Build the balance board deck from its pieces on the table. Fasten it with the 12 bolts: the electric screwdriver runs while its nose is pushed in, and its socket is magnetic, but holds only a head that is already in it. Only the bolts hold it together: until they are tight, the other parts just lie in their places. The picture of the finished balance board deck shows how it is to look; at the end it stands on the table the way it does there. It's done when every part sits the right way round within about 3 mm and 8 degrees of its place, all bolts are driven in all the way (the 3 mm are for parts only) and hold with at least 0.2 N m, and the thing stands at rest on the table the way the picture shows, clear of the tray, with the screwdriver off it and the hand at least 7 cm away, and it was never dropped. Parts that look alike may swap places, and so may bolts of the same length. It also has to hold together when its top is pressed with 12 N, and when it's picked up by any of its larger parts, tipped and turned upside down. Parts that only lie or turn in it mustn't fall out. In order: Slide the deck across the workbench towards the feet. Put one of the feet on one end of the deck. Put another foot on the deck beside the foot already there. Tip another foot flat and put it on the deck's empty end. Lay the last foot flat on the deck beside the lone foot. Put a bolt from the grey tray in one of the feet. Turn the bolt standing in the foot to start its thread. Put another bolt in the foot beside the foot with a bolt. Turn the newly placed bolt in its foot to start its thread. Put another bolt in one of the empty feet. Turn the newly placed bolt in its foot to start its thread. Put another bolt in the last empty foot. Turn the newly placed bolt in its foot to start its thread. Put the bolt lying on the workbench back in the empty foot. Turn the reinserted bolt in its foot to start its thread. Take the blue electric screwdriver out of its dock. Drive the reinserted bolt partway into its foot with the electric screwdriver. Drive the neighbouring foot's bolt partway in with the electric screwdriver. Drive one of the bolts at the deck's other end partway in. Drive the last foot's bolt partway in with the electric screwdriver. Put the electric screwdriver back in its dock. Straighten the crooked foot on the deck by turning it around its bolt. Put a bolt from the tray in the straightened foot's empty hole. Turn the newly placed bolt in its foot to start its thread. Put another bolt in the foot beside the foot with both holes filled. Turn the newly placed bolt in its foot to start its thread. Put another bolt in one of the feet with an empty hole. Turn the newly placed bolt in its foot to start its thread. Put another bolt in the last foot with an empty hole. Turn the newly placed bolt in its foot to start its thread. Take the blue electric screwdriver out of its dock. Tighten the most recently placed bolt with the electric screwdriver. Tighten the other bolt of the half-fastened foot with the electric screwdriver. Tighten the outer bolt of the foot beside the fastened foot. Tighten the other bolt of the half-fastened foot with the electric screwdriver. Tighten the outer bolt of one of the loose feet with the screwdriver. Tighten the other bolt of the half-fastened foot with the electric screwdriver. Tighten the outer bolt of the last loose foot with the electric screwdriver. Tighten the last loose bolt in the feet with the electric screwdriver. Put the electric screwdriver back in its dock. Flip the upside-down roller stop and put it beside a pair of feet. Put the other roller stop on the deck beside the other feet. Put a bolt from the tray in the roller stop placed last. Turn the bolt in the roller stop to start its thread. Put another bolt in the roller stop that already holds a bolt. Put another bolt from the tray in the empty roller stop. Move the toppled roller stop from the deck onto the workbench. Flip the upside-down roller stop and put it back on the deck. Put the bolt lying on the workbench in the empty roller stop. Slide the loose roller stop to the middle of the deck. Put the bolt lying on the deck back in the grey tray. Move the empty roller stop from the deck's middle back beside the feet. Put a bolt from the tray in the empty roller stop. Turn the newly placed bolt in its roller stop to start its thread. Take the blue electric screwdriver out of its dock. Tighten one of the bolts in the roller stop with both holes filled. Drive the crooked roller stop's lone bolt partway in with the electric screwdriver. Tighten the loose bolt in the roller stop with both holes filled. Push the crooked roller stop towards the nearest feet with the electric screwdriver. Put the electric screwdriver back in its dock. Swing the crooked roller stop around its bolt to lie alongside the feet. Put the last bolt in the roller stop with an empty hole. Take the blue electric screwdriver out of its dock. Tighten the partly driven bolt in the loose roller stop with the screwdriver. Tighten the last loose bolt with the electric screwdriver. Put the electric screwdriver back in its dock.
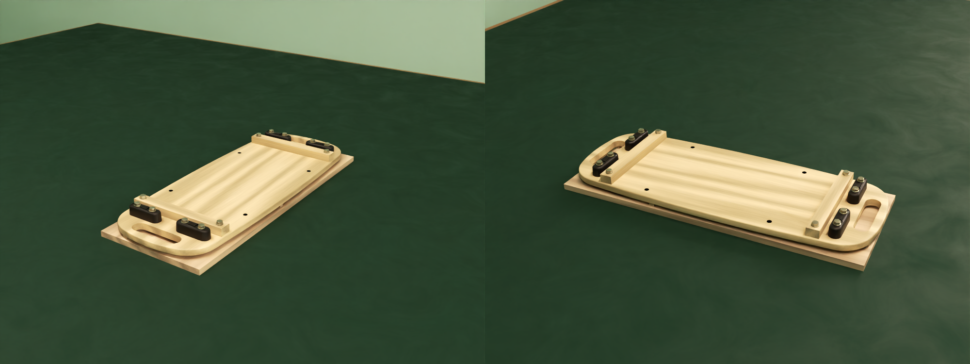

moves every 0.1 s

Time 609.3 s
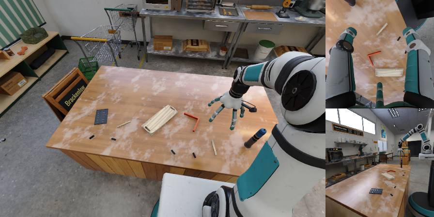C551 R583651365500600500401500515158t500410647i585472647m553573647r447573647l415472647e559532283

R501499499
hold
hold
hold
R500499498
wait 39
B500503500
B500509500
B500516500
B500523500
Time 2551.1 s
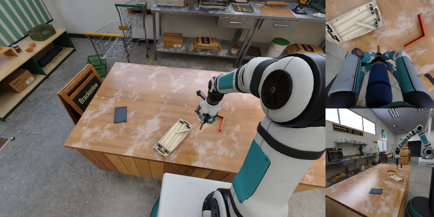C551 R563663364502600501590499457028t500474645i521492645m512515646r488516646l477492646e554533287

R553497494500511500500t498531480
R554499494500510500500t498531480
R555498493500510499500t498531480
R555498493500510499500t498531480
R554499493500511499500t498531480
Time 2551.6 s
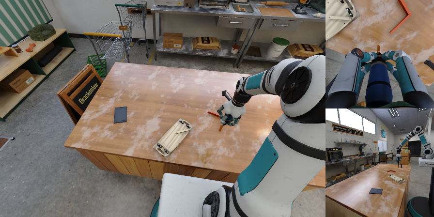C551 R589662362502600501581499442028t500474645i521492645m512515646r488516646l477492646e563535287

R553499493500511499500t498531480
R553498491500510499500t498531480
R553498490500510499500t498531480
R553498492500510499500t498531480
R554498494500510500500t498531480r520467470
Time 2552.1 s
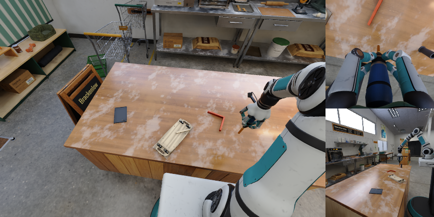C551 R621663357502600500567499425028t500474645i521492645m512515646r488516646l477492646e574538290

R555497494500511500500t498531480
R555497493500511499500t498531480
R554498493500510499500t498531480
R553499494500510499500t498531480
R554499494500510499500t498531480
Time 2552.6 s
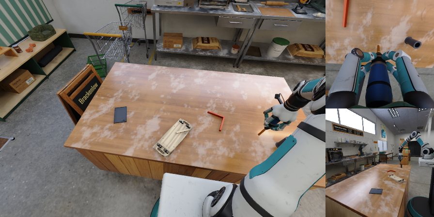C551 R650663354502600500551499414028t500474645i521492645m512515646r487516646l477492646e588546293

R554498493500511499500t498531480
R555498493500511499500t498531480
R555498493500510499500t498531480
R555498493500510499500t498531480
R550497493501510499500t498531480
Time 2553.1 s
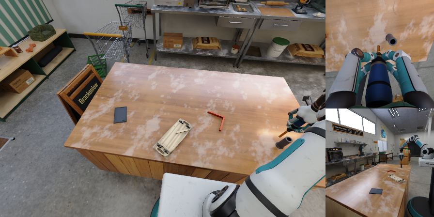C551 R681663351502600499533498405028t500474645i521492645m512515646r487516646l477492646e604559295

R542496494501509499500t498531480
R529496496500506499500t498531480
R517498497500504499500t498531480
R508498498t498531480
Rt498531480
